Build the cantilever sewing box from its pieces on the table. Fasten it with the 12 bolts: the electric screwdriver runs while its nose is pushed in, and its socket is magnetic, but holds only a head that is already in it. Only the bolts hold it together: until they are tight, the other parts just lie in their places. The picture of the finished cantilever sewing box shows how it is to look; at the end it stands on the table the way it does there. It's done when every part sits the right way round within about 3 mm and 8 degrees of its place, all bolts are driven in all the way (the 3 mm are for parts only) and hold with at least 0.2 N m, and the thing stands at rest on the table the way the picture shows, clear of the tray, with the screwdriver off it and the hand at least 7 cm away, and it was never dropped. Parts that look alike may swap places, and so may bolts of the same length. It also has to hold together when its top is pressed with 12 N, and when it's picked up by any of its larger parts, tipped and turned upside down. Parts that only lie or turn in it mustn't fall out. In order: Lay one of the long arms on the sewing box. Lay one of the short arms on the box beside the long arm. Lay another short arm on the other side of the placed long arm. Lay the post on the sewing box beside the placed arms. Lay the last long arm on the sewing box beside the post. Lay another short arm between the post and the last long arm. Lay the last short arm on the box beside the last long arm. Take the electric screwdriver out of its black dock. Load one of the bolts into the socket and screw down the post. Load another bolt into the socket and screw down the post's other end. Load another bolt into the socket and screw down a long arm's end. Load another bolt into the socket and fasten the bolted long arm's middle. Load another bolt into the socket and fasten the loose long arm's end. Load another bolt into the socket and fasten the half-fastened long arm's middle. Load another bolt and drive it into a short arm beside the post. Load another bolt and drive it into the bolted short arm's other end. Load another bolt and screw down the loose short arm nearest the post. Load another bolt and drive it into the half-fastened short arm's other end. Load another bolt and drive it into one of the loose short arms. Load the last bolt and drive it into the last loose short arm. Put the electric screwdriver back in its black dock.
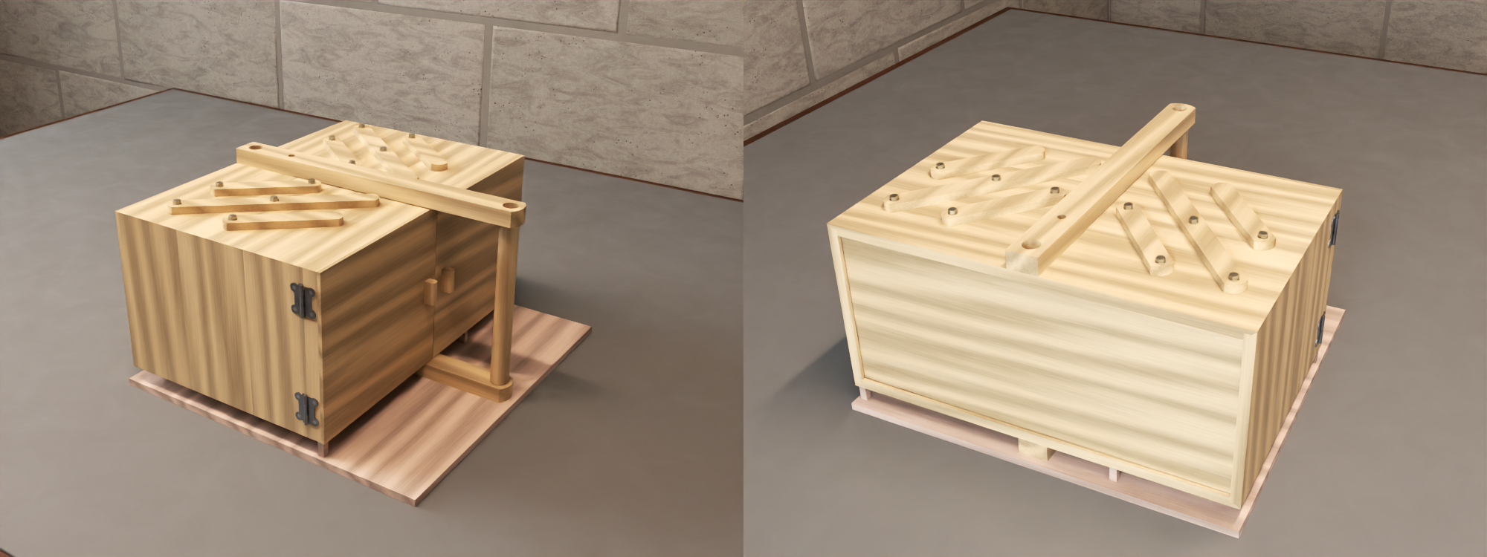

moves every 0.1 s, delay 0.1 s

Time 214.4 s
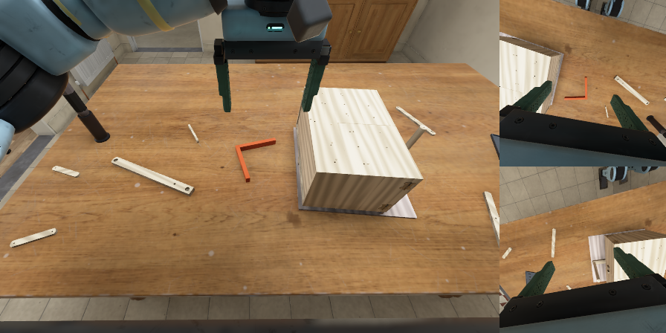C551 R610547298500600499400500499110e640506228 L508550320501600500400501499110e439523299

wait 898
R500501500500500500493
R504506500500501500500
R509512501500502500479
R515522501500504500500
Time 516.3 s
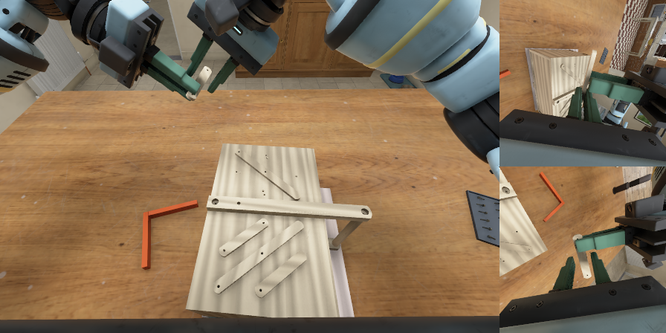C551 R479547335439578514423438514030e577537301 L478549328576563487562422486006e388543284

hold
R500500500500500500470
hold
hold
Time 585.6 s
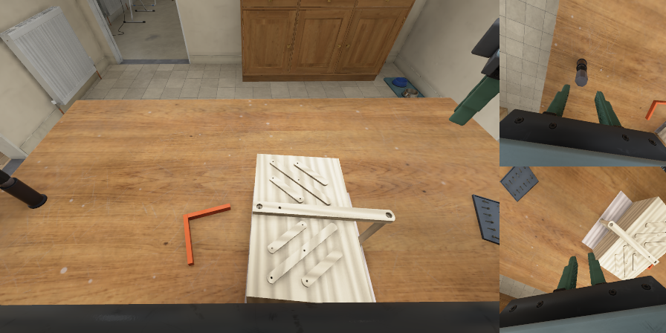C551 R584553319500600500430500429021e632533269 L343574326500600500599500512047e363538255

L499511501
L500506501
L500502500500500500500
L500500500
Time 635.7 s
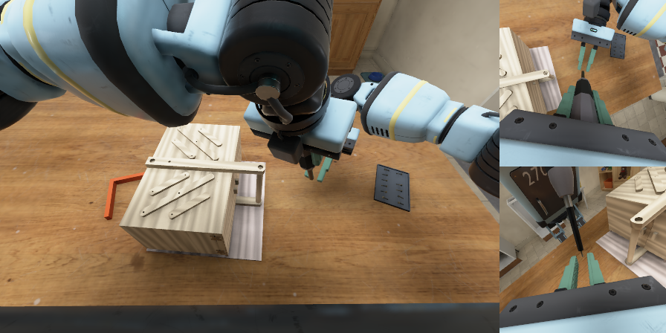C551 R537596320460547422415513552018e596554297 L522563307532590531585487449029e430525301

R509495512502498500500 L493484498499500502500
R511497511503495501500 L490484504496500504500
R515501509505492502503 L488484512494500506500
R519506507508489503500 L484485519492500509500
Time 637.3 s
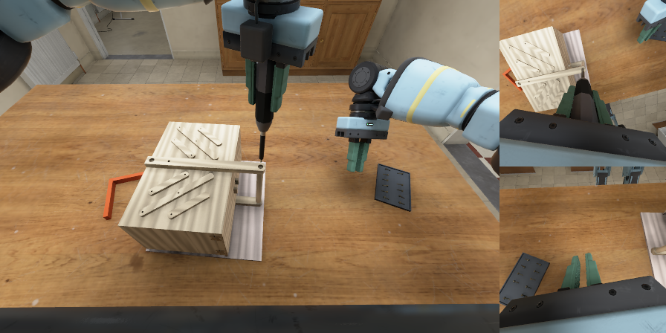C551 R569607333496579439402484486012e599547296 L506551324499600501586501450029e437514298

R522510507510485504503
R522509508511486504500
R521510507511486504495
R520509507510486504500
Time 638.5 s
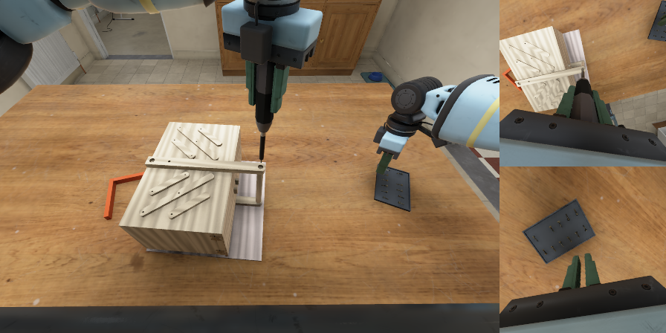C551 R596620343505598482436490424009e619547283 L506552324499600501586501450029e437514298

R519509508510487504500
R516510507509488504500
R512514505507490503500 L499500500
R509516503504494502500
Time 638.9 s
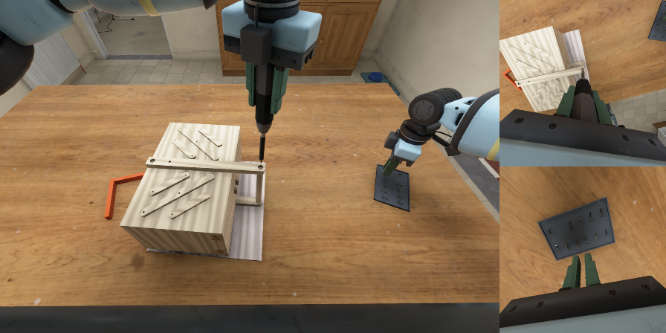C551 R603625346501600497453498412009e625548278 L506552325499600501586501450029e436514298

R505516501502497501500
R501513501
R500508501
hold
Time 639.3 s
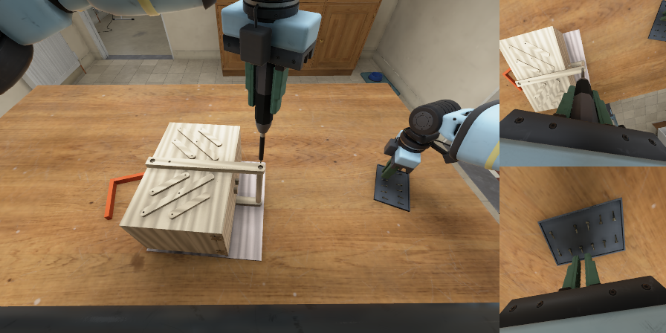C551 R605631347500600500457500410009e625551276 L506552325499600501586501450029e436514298

hold
hold
hold
hold
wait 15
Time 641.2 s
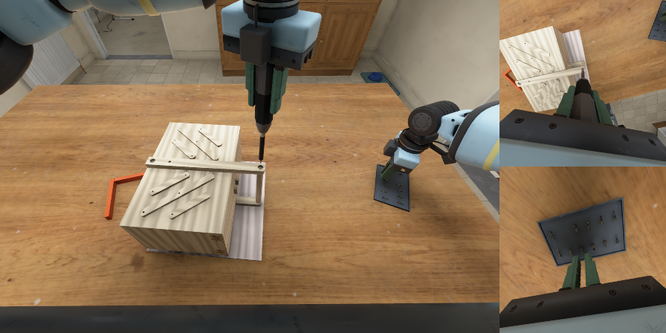C551 R605631347500600500456500410009e625552277 L506552325499600501586501450029e436514298

hold
hold
hold
hold
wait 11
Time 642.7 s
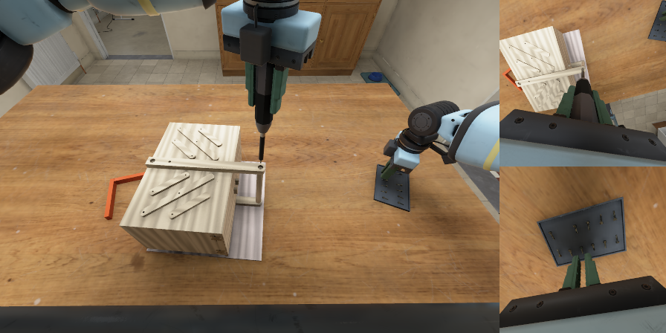C551 R605631347500600500456500410009e625552277 L506552325499600501586501450029e436514298

hold
hold
hold
hold
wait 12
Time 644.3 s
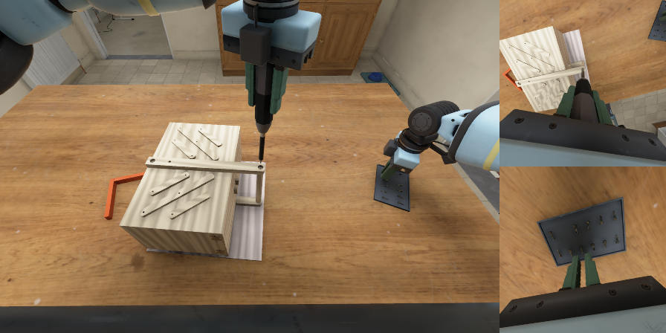C551 R605631347500600500456500410009e625552277 L506552325499600501586501450029e436514298

hold
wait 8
R500501500
R500503499 L500503500
R500506499500499500500 L501508501
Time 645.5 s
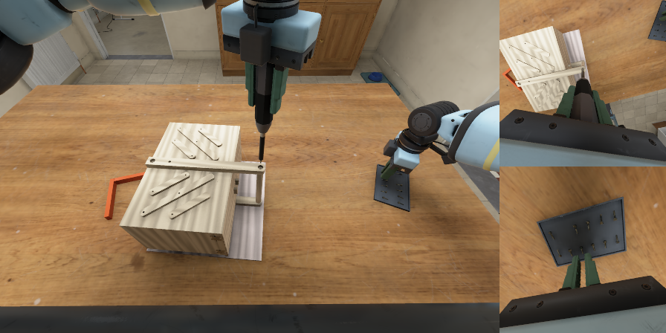C551 R605631347500600500456500410009e625552277 L506552325499600501586501450029e436514298

R501508500 L500510501
R501508500500499500500 L500509501
R501505500 L500507501
R500502500 L500505501
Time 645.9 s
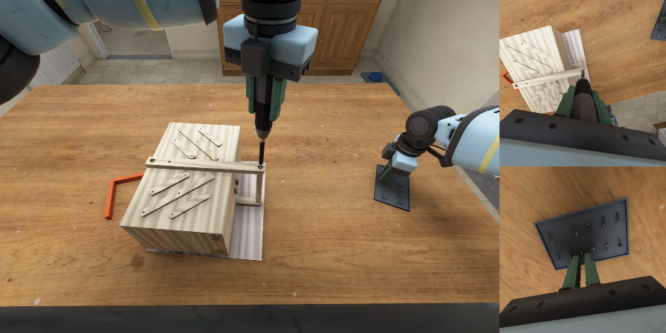C551 R605635347500600500458500409009e625553277 L506557325499600501586501450029e436516299

hold
hold
hold
hold
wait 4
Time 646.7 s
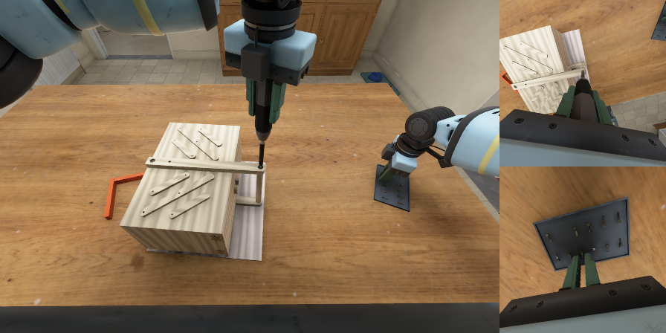C551 R605635347500600500458500409009e625553277 L506558325499600501586501450029e436517299

hold
hold
hold
hold
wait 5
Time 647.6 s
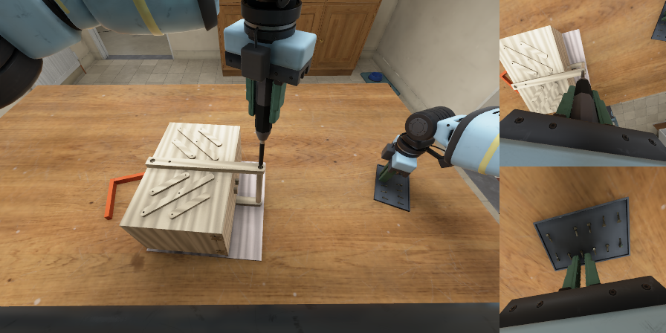C551 R605635347500600500458500409009e625553277 L506558325499600501586501450029e436517299

R500501499
R501501499
R501501499
R501502499
R500503499
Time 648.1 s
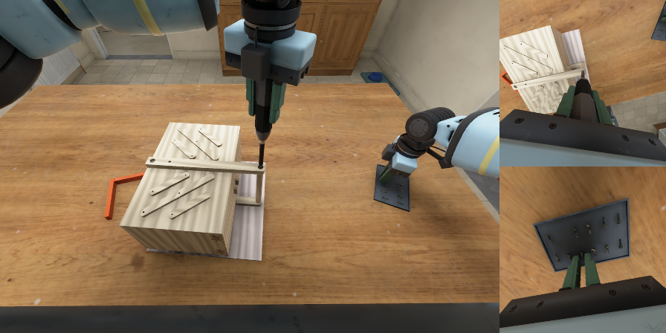C551 R606635347500600500458500409009e625554277 L506558325499600501586501450029e436517299

R500503499
R500503500
R500503500
R500503500
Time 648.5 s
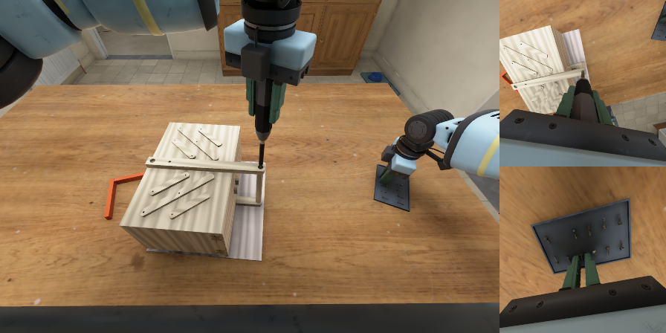C551 R606637346500600500458500409009e625554277 L506558325499600501586501450029e436517299

R500500500
hold
hold
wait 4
R500500499500500500490
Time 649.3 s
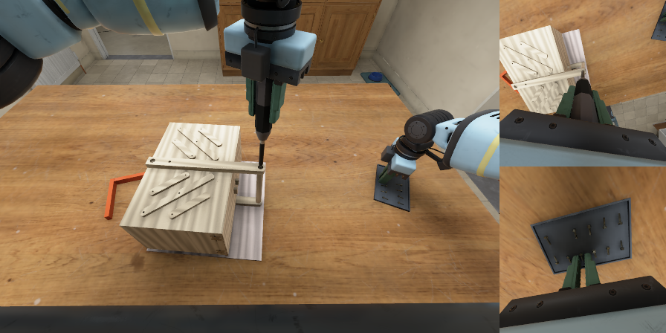C551 R606637346500600500458500409009e625554277 L506558325499600501586501450029e436517299

hold
hold
hold
hold
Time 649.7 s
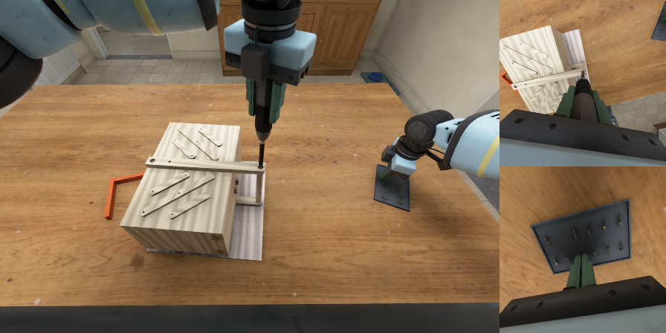C551 R606637346500600500458500409001e625554277 L506558325499600501586501450029e436517299

R500498500
R500495500
R500492501
R500492500
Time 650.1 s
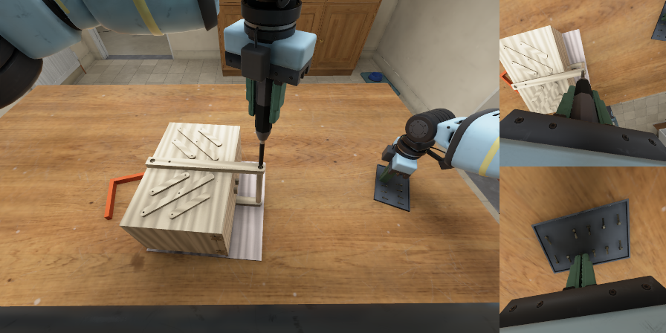C551 R606635346500600500458500409002e625554276 L506558325499600501586501450029e436517299

R500495500
hold
hold
hold
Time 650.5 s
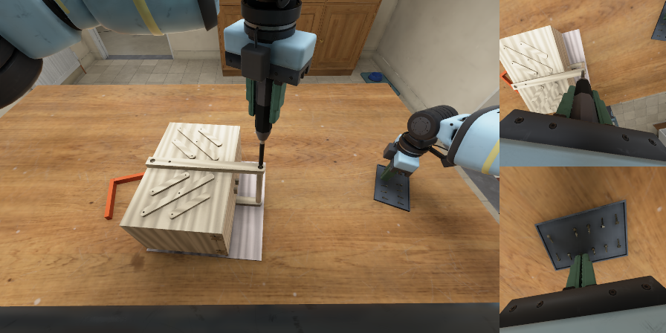C551 R606634346500600500458500409002e625553276 L506558325499600501586501450029e436517299

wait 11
L500500500
L500501499
L500504499
L499505500
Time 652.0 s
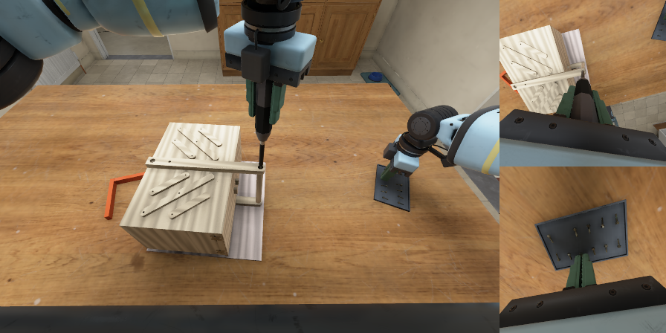C551 R606634346500600500458500409002e625553276 L506558325499600501586501450029e436517299

L499505500
hold
L500503500
L501500500
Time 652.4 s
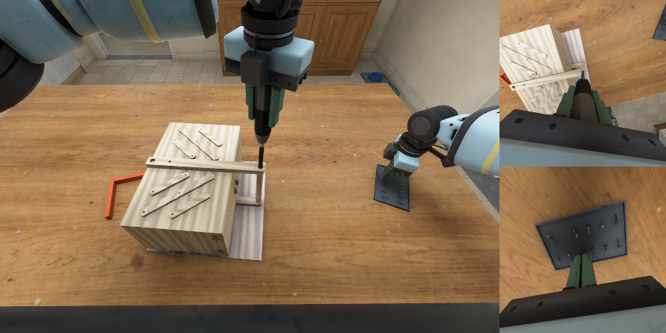C551 R606634346500600500458500409002e625553276 L506560325499600501586501450029e435518299

L500499500
L500500499
L500502500
L500502500
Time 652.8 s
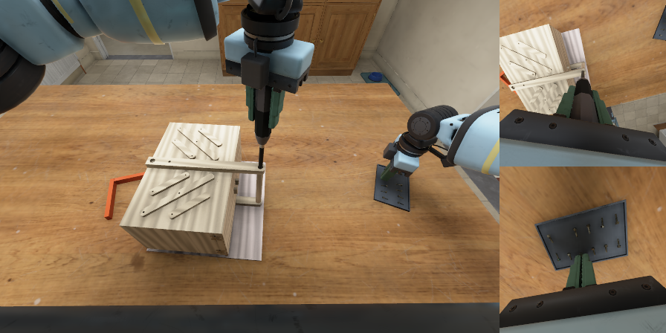C551 R606633346500600500458500409002e625553276 L506560325499600501586501450029e435518300

L500503500
hold
hold
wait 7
Le501513503
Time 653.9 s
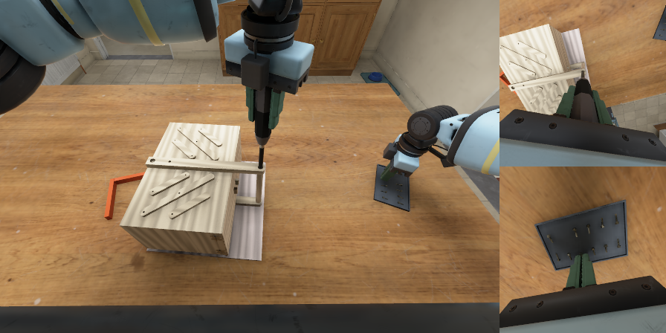C551 R606634346500600500458500409002e625553276 L506561325499600501586501450029e435519300

Re500500500
Le500506502
hold
hold
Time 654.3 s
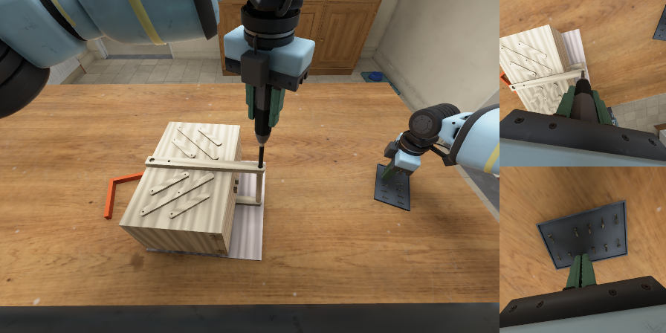C551 R606632346500600500458500409002e625552276 L506560325499600501586501450029e435520300

hold
hold
hold
hold
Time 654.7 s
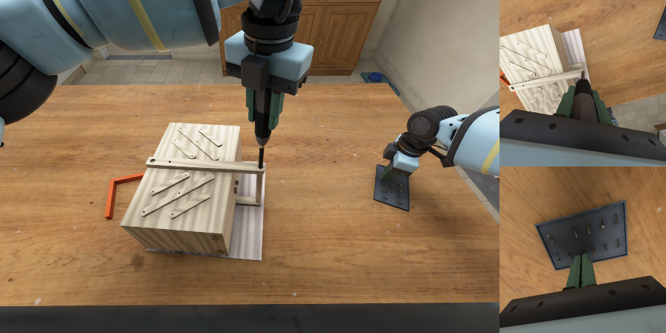C551 R606634346500600500458500409002e625553276 L506561325499600501586501450029e435522301

hold
hold
L500501500
hold
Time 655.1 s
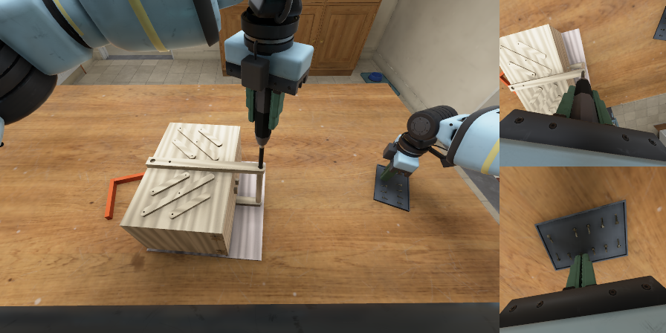C551 R606634346500600500458500409002e625553276 L506561325499600501586501450029e435522301

hold
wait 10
L500500499
hold
L500500499
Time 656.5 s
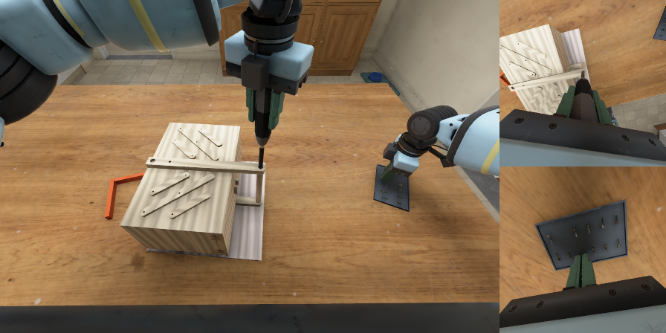C551 R606634346500600500458500409002e625553276 L506561325499600501586501450029e436522301

L500500499
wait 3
L500499500
hold
L500500499
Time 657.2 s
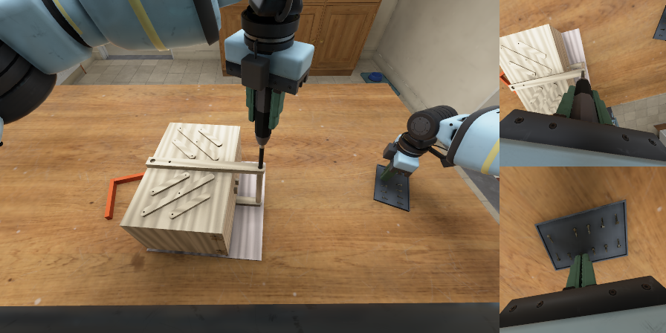C551 R606634346500600500458500409002e625553276 L506561325499600501586501450029e435522300

hold
hold
hold
hold
Le501505501
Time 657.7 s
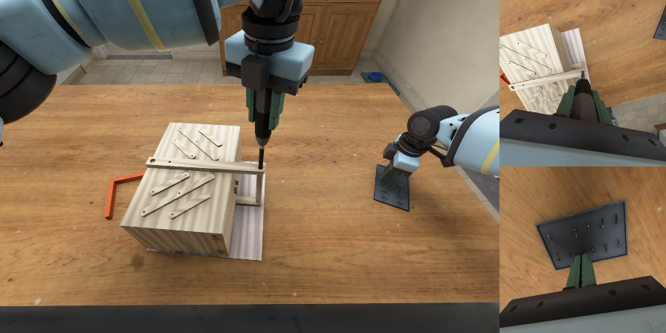C551 R606634346500600500458500409002e625553276 L506561325499600501586501450029e435522300

Re500500500
L500499500
hold
hold
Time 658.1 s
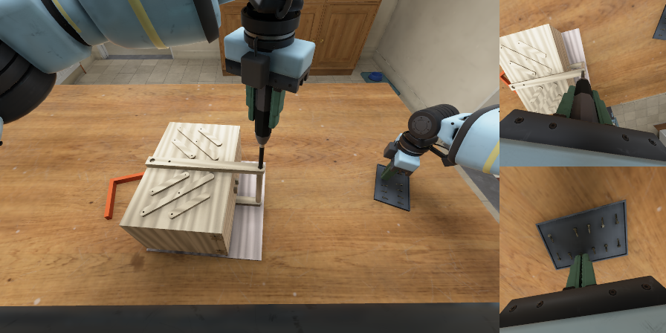C551 R606633347500600500458500409002e625553276 L506560325499600501586501450029e435522300

hold
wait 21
L500502500
L500504500
L500505500
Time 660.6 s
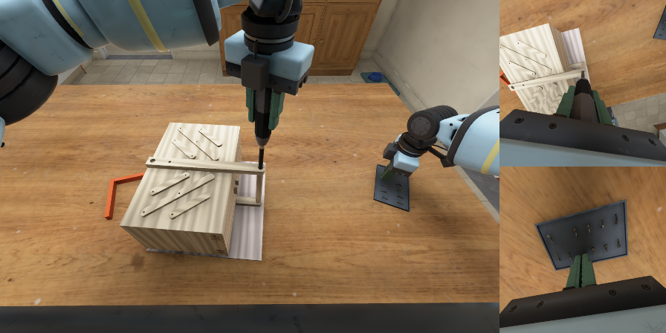C551 R606634346500600500458500409002e625553276 L506561325499600501586501450029e435522301

L500505500
L500506500
hold
L500505500
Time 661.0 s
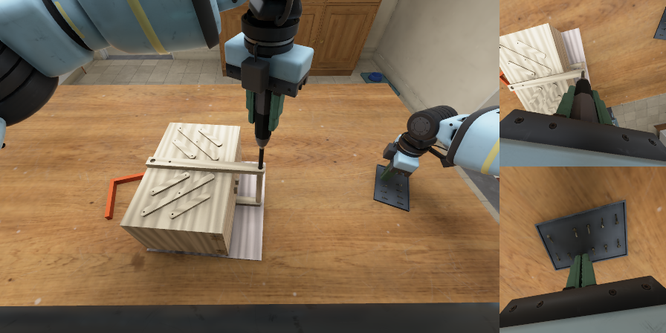C551 R606634346500600500458500409002e625553276 L506562325499600501586501450029e435522301

L500505501
L500506501
hold
L500506500
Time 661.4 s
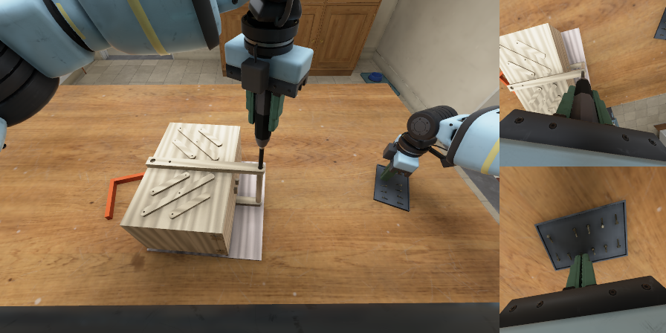C551 R606634347500600500458500409002e625553276 L506562325499600501586501450029e435523301

hold
L500506500
L500507501
hold
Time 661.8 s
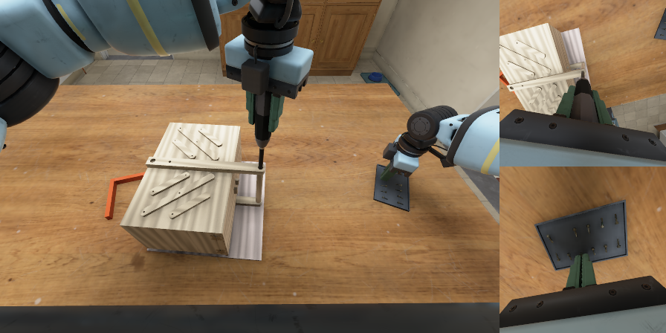C551 R606634347500600500458500409002e625553276 L506562325499600501586501450029e435523301

hold
hold
hold
hold
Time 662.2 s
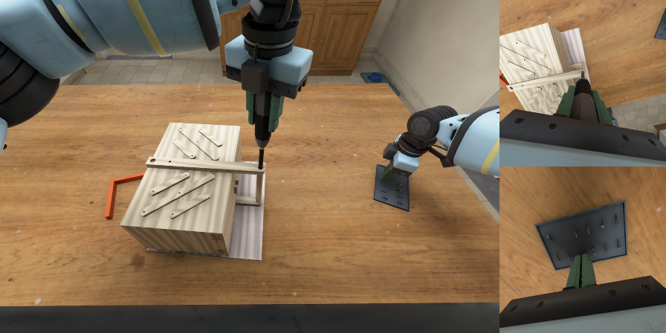C551 R606634347500600500458500409002e625553276 L506562325499600501586501450029e435523301

L500507500
hold
hold
hold
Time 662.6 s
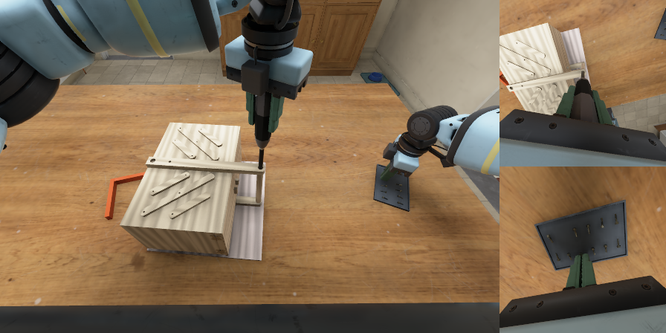C551 R606634347500600500458500409002e625553276 L506562325499600501586501450029e435523301

hold
hold
L500507501
hold
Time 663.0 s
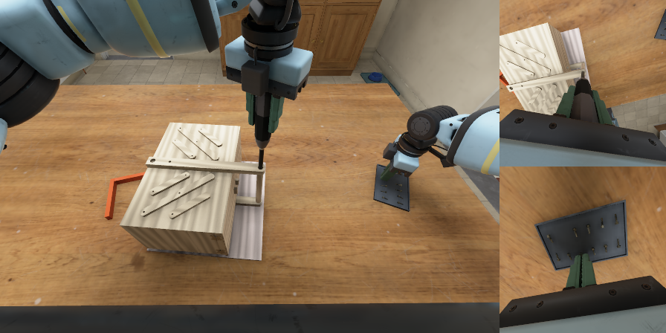C551 R606634347500600500458500409002e625553276 L506563325499600501586501450029e435523301

hold
L500507500
hold
hold
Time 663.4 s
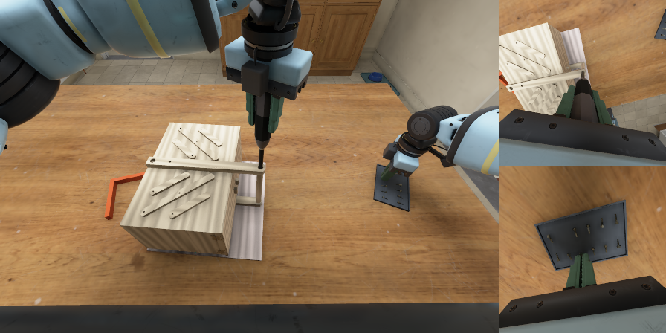C551 R606634347500600500458500409002e625553276 L506563325499600501586501450029e435523301

hold
hold
L500507501
hold
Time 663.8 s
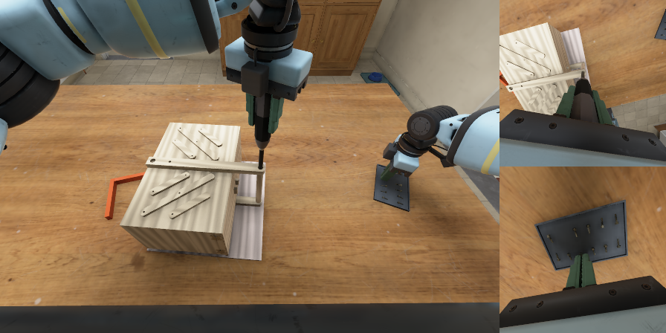C551 R606634347500600500458500409002e625553276 L506563325499600501586501450029e435523301

hold
hold
L500507500
hold
